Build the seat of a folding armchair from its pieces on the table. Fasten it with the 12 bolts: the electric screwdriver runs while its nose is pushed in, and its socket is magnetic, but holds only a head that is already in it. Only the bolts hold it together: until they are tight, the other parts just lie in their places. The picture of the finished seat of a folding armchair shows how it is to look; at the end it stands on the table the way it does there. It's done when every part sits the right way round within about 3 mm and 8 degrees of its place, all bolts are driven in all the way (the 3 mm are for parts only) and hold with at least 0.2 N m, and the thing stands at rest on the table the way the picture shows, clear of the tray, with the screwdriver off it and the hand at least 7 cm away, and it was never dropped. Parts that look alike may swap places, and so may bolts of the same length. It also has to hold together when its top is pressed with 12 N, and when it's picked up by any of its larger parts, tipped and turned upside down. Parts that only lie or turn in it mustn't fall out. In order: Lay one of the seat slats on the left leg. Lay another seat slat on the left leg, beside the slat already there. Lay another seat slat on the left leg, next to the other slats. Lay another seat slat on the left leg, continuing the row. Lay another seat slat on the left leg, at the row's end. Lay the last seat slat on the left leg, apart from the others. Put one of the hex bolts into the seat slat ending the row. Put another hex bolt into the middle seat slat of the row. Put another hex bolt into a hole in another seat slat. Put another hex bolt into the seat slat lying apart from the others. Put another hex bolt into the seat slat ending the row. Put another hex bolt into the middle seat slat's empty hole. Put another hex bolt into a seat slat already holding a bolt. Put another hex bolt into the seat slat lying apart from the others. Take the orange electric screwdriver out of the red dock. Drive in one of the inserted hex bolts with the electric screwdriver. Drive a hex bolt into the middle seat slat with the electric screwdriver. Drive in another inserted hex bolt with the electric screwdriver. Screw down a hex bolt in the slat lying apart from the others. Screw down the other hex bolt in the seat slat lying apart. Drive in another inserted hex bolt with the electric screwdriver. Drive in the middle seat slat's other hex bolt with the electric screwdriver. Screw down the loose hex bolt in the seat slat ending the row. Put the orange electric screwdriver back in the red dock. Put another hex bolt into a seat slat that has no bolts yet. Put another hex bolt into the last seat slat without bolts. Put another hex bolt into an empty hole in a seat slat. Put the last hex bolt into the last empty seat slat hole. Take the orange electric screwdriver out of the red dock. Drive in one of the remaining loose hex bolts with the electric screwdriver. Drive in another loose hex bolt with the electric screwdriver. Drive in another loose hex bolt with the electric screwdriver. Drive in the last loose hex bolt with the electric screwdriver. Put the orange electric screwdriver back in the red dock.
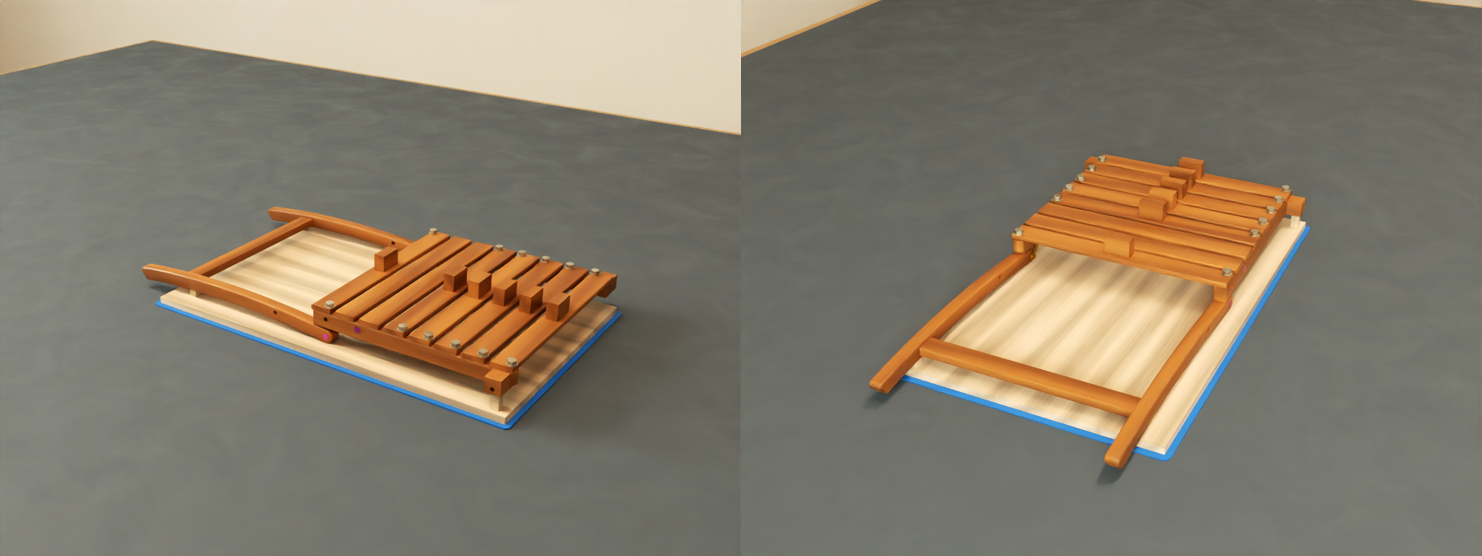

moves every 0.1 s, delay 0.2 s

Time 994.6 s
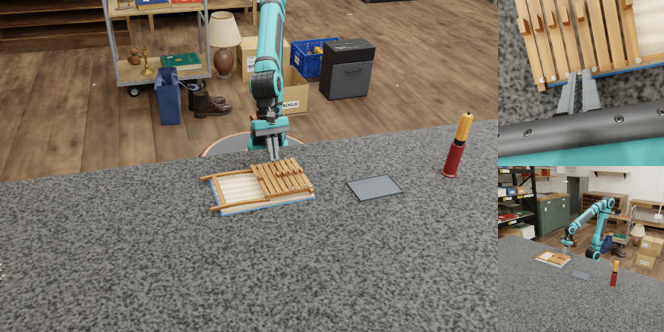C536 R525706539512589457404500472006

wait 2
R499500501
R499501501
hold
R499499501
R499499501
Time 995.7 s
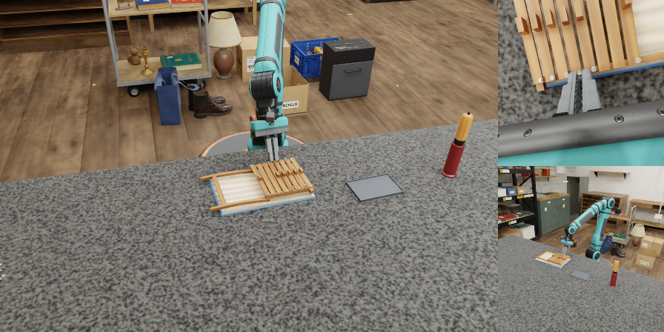C536 R524707539512589457404500472006

R501500501
R500500502
hold
R499500502
hold
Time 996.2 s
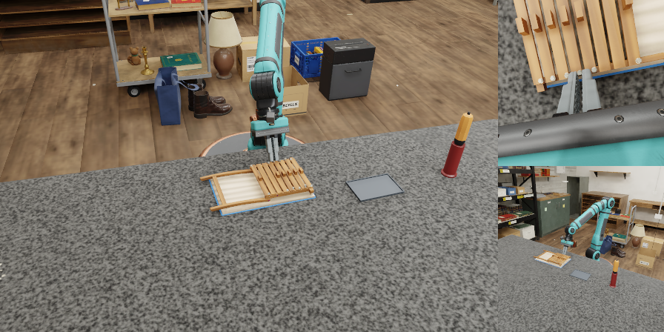C536 R524707539512589456404500473006

R499500501
hold
hold
hold
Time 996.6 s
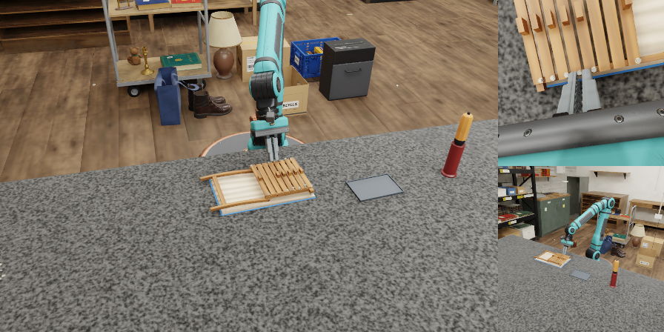C536 R524707539512589456404500472006

hold
hold
hold
hold
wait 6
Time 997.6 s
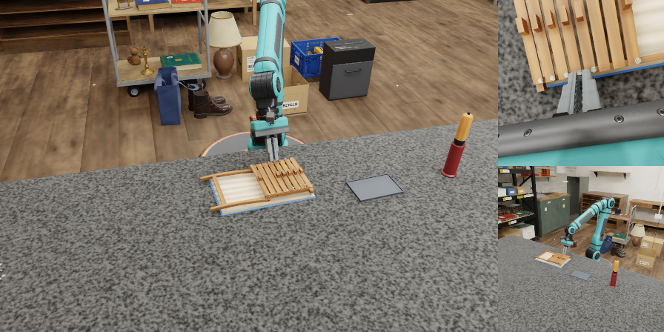C536 R524707539512589456404500472006

hold
hold
hold
hold
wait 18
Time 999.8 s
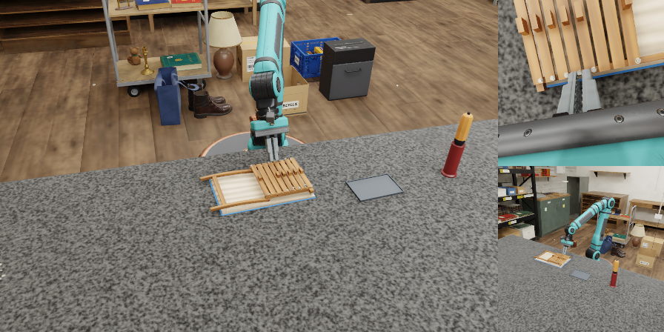C536 R524707539512589456404500472006

hold
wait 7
R499499501
R499499501500500500514
R499499501500500500505
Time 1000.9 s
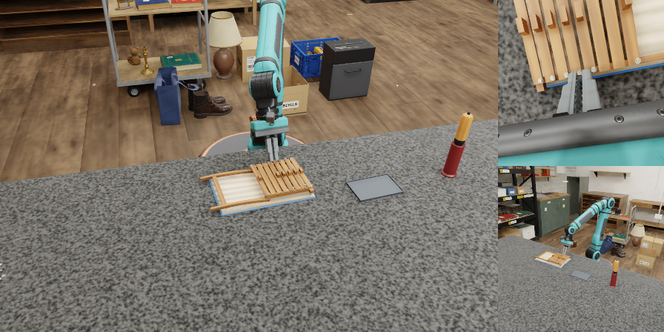C536 R524707539512589457404500472006

hold
hold
R500498501
R500497502
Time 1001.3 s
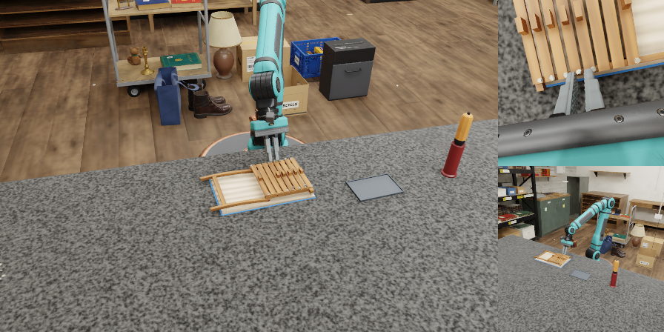C536 R524707539512589457404500472011

R501490505
R502478508500498500500
R512466509501491501506
R527461507502482502500
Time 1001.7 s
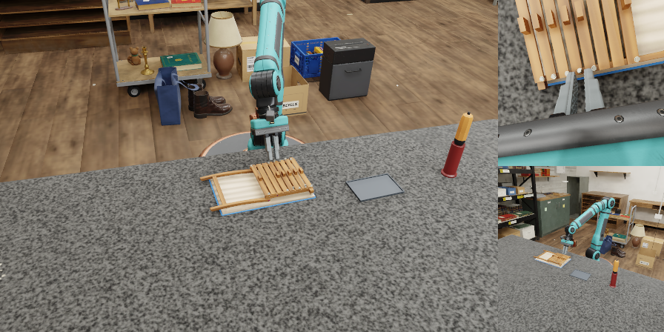C536 R525704540513589457404500472011

R541461503504474502508
R547463500504470502500
R549464499504469502506
R550464500504469502500
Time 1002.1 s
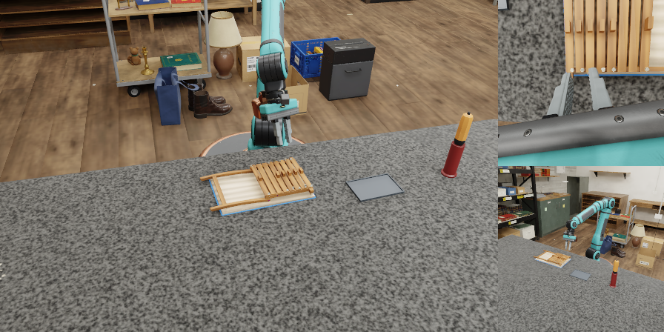C536 R537689542521591465416499446022

R551464500503468503506
R551464500503468503500
R550464499502468503506
R549464499502469503500
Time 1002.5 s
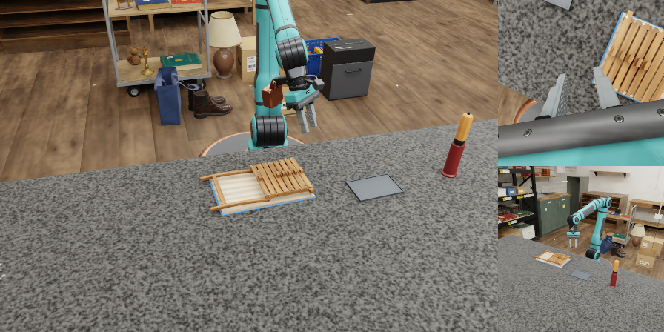C536 R556676541528594480444499417034

R549464498502469503506
R548464499502469504500
R548464498501468504505
R549465498500468504500
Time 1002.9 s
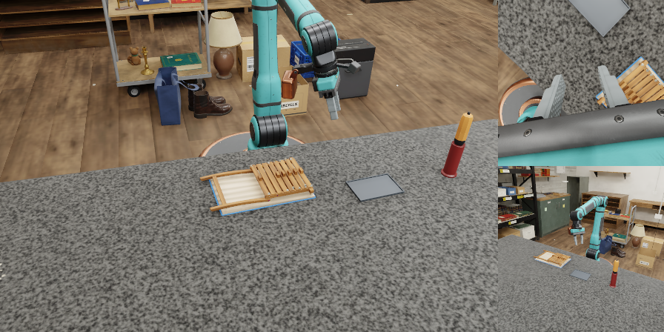C536 R574663540528596494481499402046

R551469498500468503504
R553474499500467504500
R553481499499465504500
R553489498498465504500
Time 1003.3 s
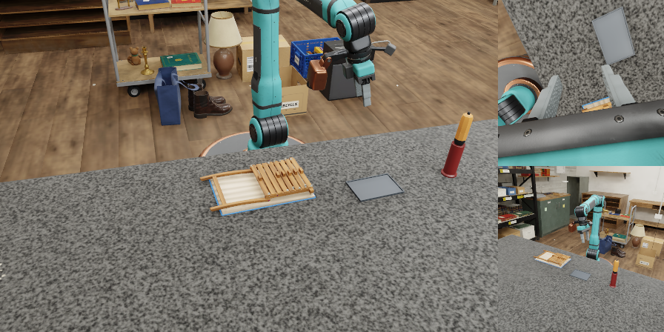C536 R590652539523597503517499401055

R553497497498465504500
R553503497497465504500
R553505497497465503500
R551504497496465503500
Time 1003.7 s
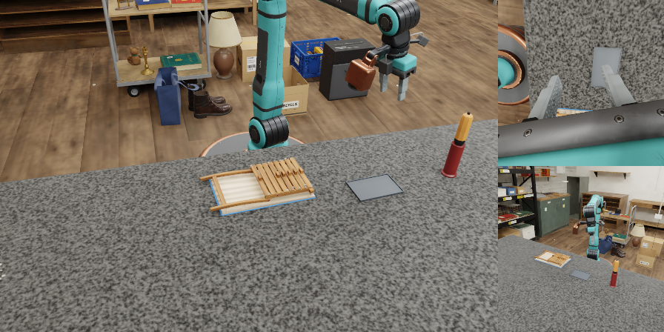C536 R613649537512599510564500423055

R551503497496466502500
R552503497495466502500
R553503497495466501500
R554503496495466501500
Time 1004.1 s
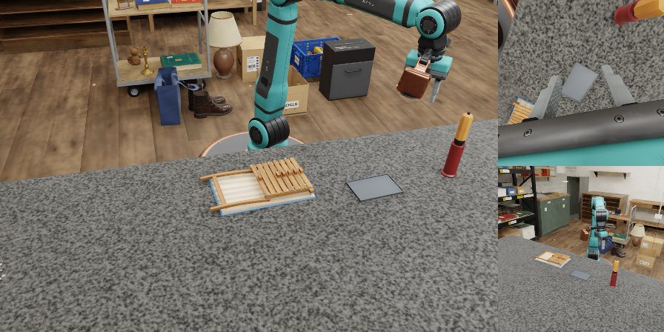C536 R632651536504600509591500459055

R553502496495466500500
R553503496495466499500
R547504497495469499500
R537508497496476499500
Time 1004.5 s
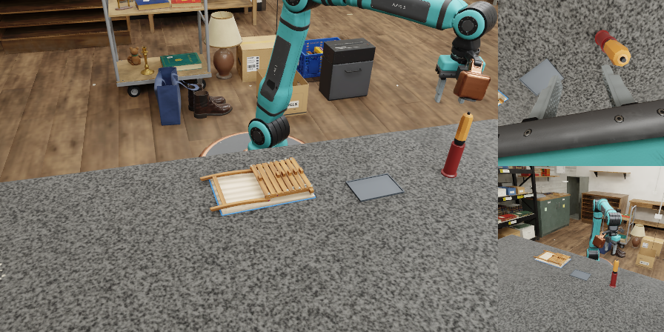C536 R653652534499600503600500504055

R524508498498485499500
R510504499499493499500
R502500500
hold
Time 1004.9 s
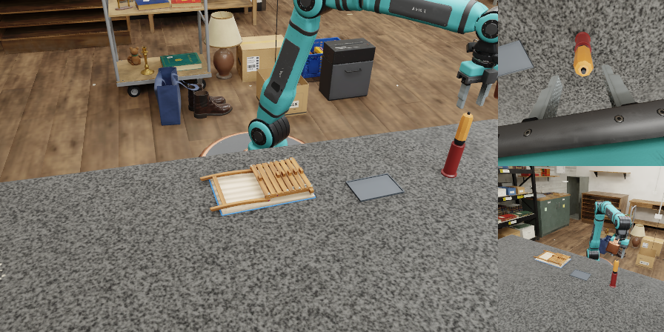C536 R664655533499600500596501527055

hold
hold
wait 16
R499501500500500499503
R499513500500499500500
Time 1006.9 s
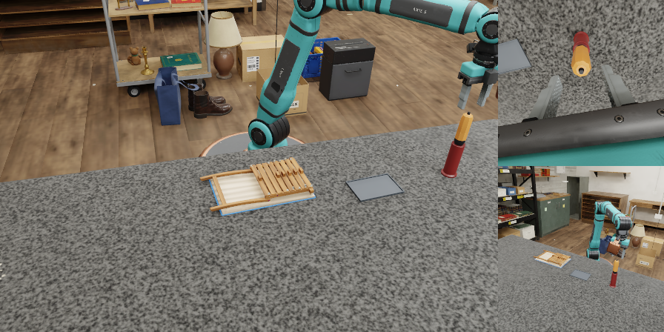C536 R664655533500600500596501527055

R499526499500498500490
R500538499500498500500
R500543500
R499541500
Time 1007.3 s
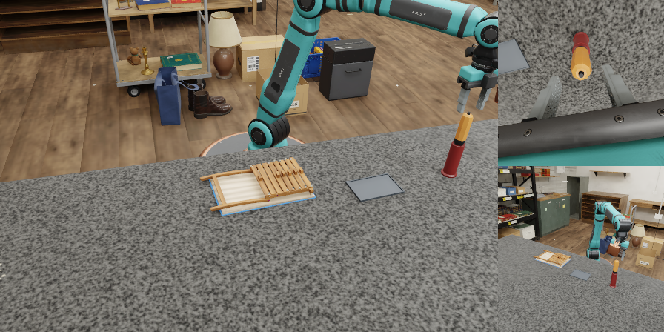C536 R664662533500600500596500529048

R499534500
R498521500
R499509501500500500503
hold
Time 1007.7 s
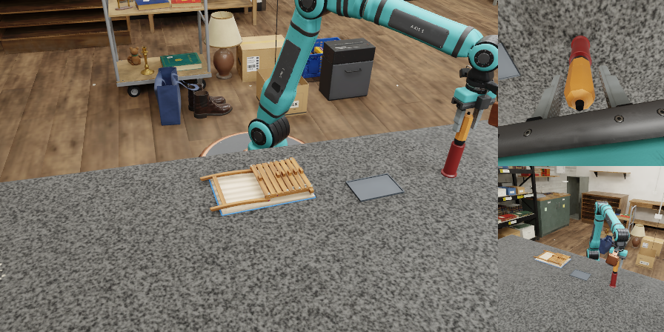C536 R665677532500600500596500529048

R499499500500500500496
R498498500500500500460
R498498500500500500460
R499498501500500499468
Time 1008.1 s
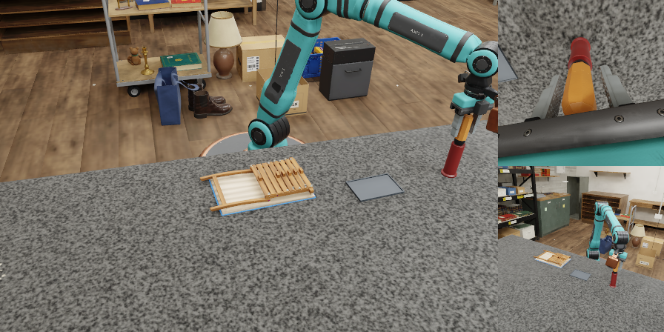C536 R665678532499600500596501529041

hold
hold
R500498501500500500500
hold
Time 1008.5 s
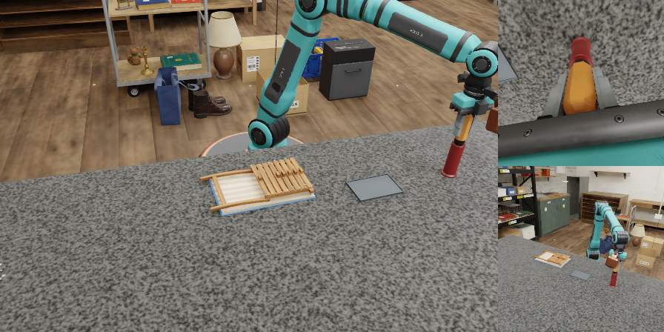C536 R664678532500600500596500529031

hold
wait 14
R499497501
R499487501
R499474501
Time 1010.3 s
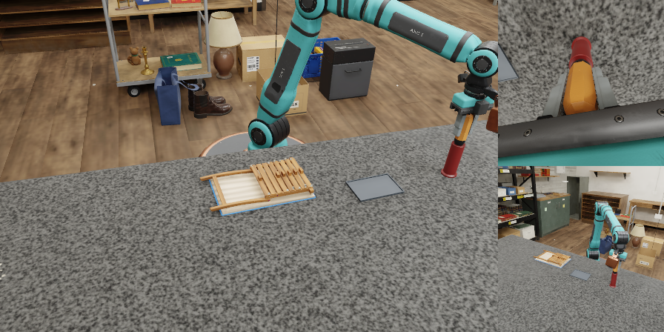C536 R664678532499600499596501529031

R498459500
R497451499
R498449499
R499449500
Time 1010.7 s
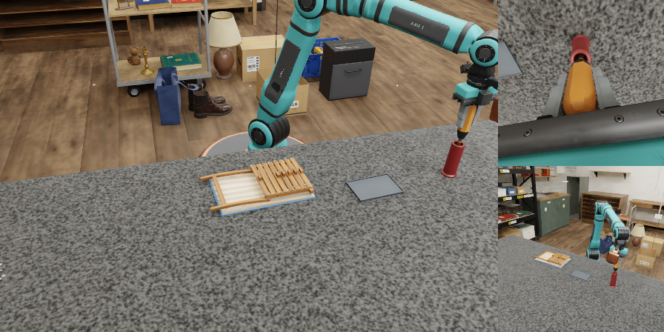C536 R664666532500600500596500529031

R499450500
R498451500
R490461498
R480475496
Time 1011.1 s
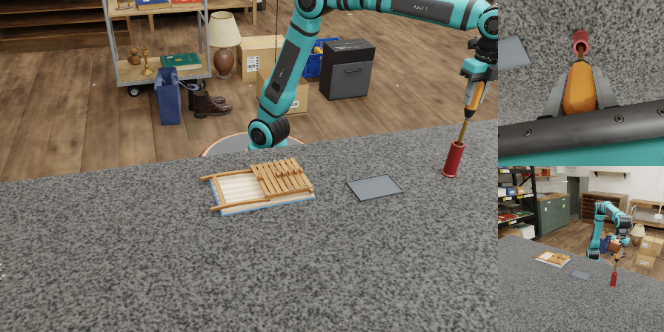C536 R664648532500600500596500529031

R463492492
R450503488
R442509486
R440510485
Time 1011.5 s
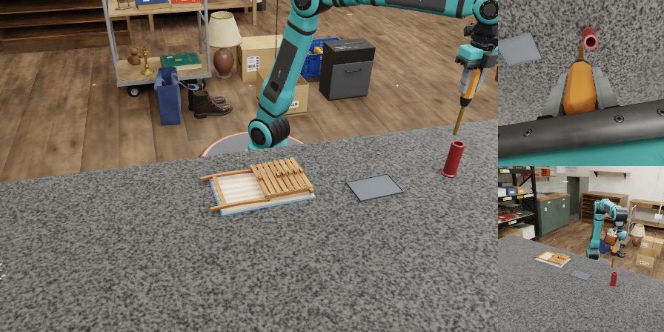C536 R655643530500600500596500529031

R441510486
R442510486
R442510486
R442509485499501500500
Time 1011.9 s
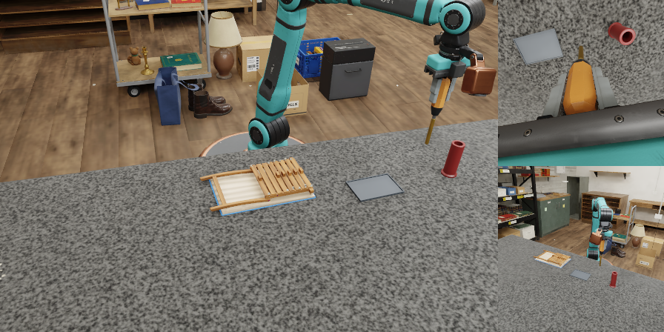C536 R634647525500600500596500529031

R441510485
R441511486
R442511486
R443510486
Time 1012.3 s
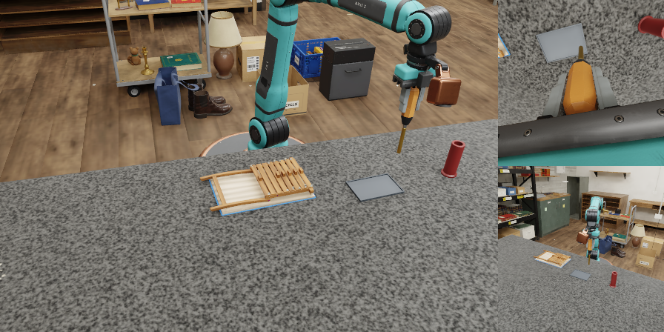C536 R609652518501600500596499528031

R444510486
R444511486
R443510485
R442509485500501501500
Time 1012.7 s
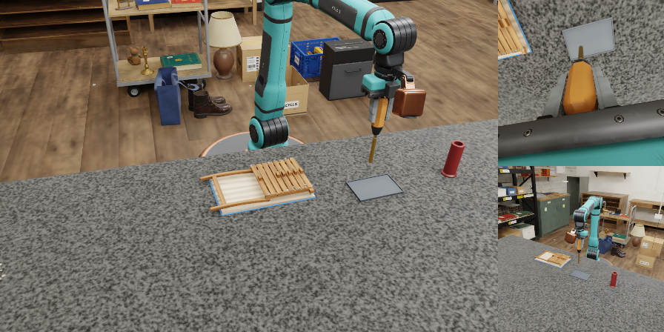C536 R588657513501600500596499529031

R442509485
R442510486
R443511486
R444512486
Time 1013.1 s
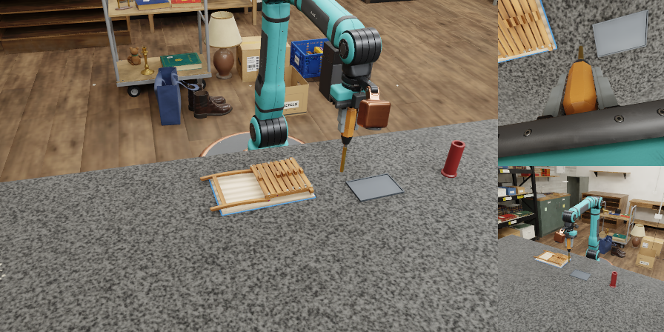C536 R569661508501600500596499528031

R455514488
R468515491
R483511496
hold
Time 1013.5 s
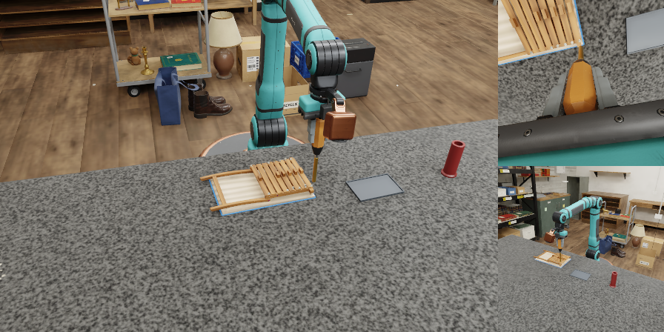C536 R549667503501600500596499528031

R499499501
hold
hold
hold
hold
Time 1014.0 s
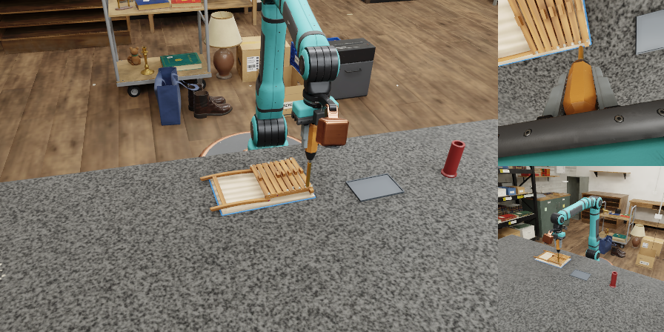C536 R547669503500600500596500528031

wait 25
R499498505
R497499509
R497499510
R498500507
R499500504
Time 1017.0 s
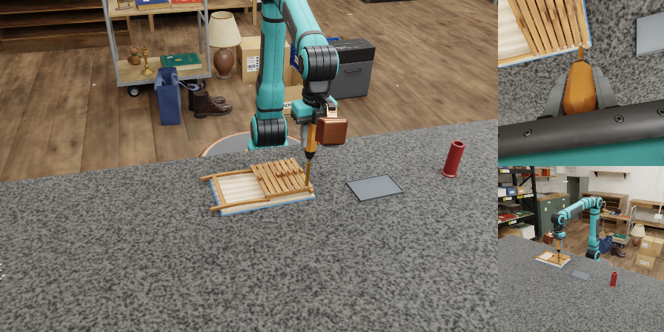C536 R546669505500600500596500528031

R500501502
hold
R500500501
R500499501500507500500
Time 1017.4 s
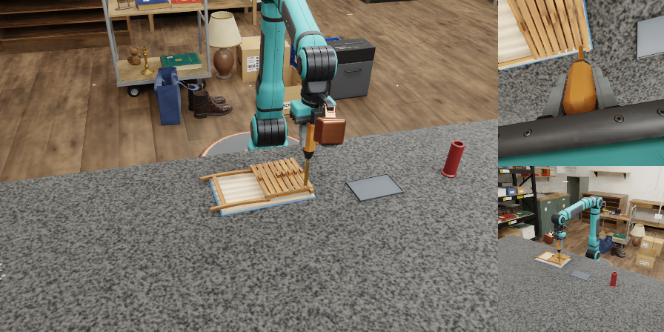C536 R546670505500600500596500528031

R500499501500515500500
R500499501500520500500
R500499502500522500500
R500499502500522500500
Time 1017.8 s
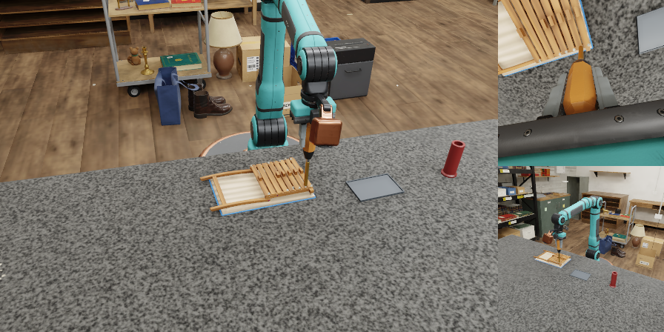C536 R546670505500600500599500513031

R500498501500522500500
R500498501500522500500
R500498501500522500500
R500498502500522500500
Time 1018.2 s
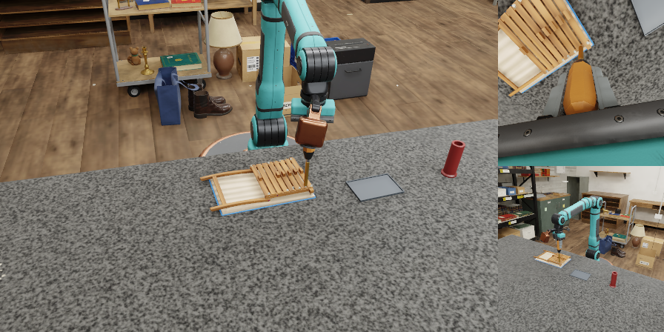C536 R546670505500600500599500483031

R500498502500522500500
R500498501500522500500
R500499501500521500500
R500499501500509500500
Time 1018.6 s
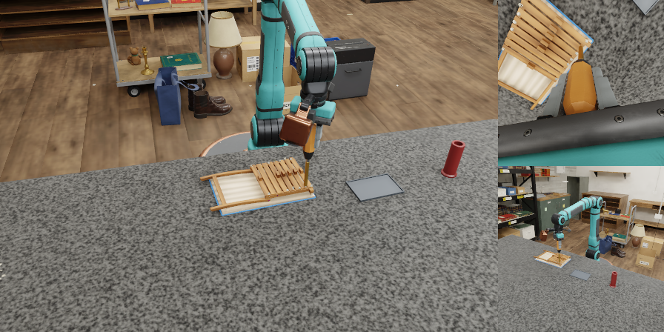C536 R546670506500600500590500455031

R501499501500493500500
R501499501500481500500
R501498500500478500500
R501498500499478500500
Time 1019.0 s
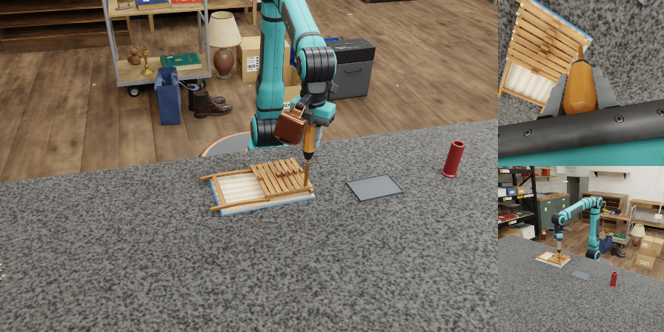C536 R546670505500600500590500457031

R501498499499478500500
R501498501499478500500
R501498502500478500500
R500498502499478500500
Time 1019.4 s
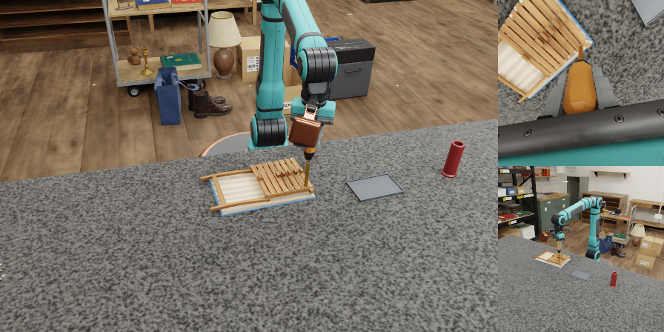C536 R546670505500600500598500481031

R499498501499478500500
R499498501500478500500
R500499501500478500500
R501499501500484500500
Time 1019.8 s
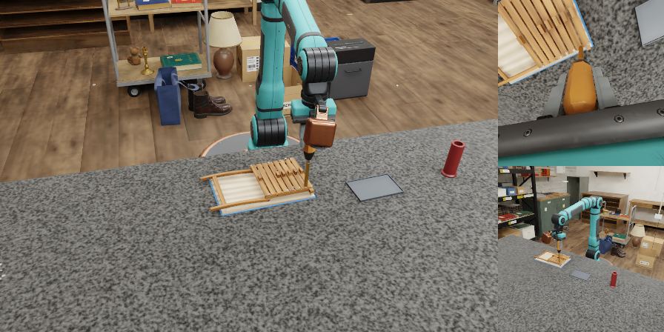C536 R546671505500600500599500510031

hold
hold
hold
hold
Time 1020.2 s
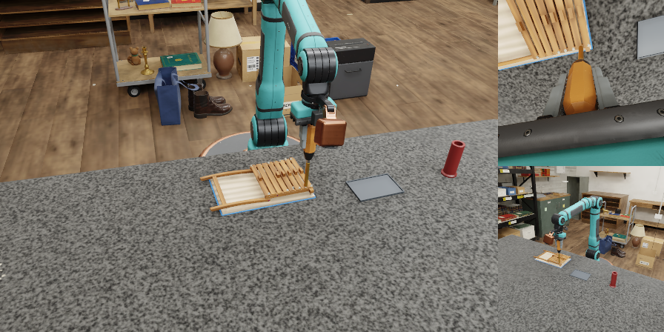C536 R546671505500600500596500528031

hold
hold
R500500501
R500501502
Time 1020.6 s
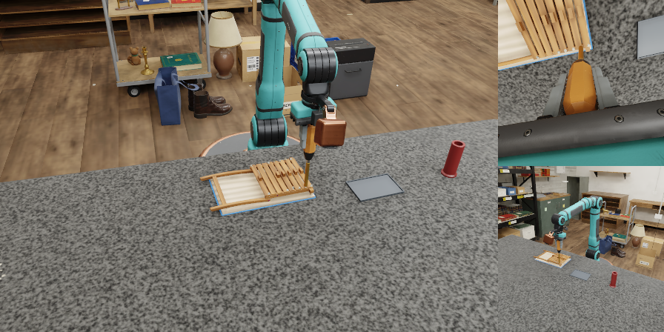C536 R546671505500600500596500528031

R500502502
R501503501
R501502501
hold
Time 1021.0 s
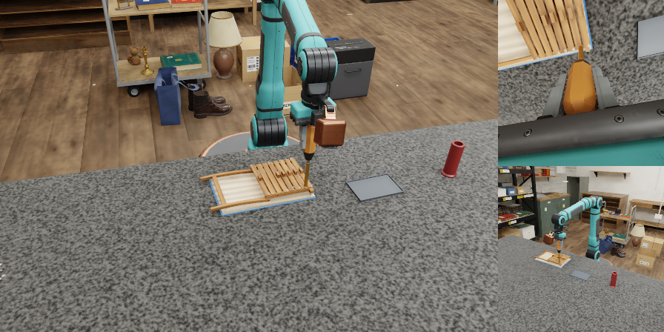C536 R546671505500600500596500528031

hold
hold
hold
hold
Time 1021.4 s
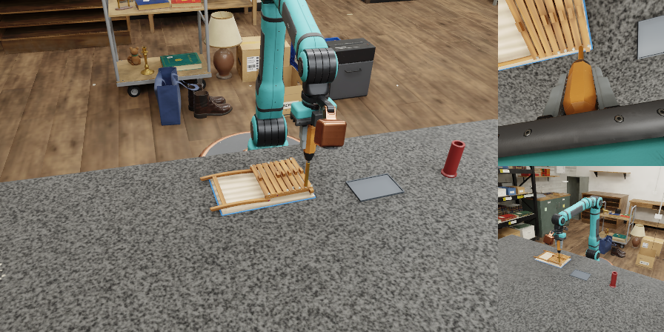C536 R546671505500600500596500528031

hold
hold
R500502501
hold
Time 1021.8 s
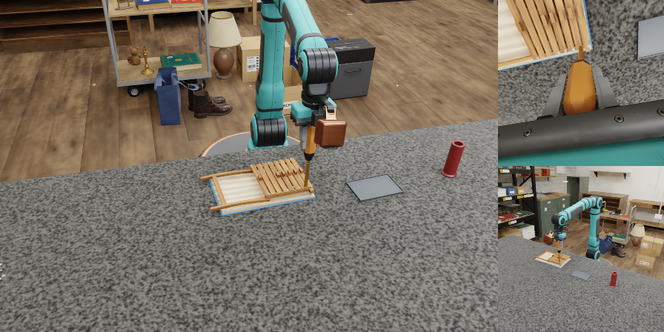C536 R546671505500600500596500528031

hold
hold
hold
hold
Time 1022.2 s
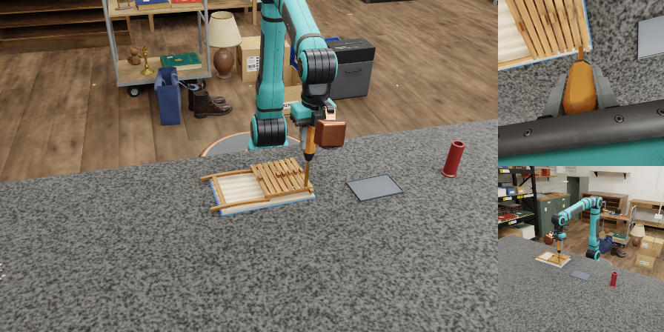C536 R546671505500600500596500528031

hold
hold
hold
hold
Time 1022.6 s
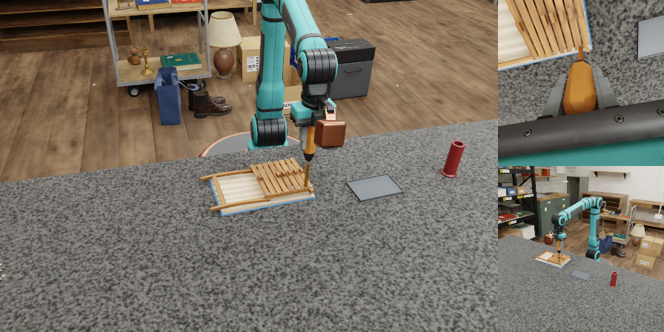C536 R546671505500600500596500528031

hold
R500502501
hold
hold
